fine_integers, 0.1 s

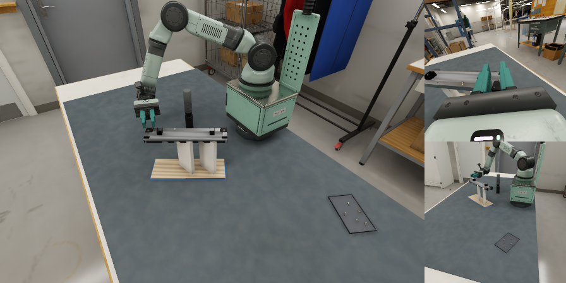R 519 -33 984, 33 94 -6, 94 -33 2, 22. Camera 703 676 1482, -42 -64 -65, -84 55 0
51874,-3345,98392,-14946,-10843,-14285,2237

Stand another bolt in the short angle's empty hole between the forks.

50914,625,100718,-14810,-11204,-13893,2237
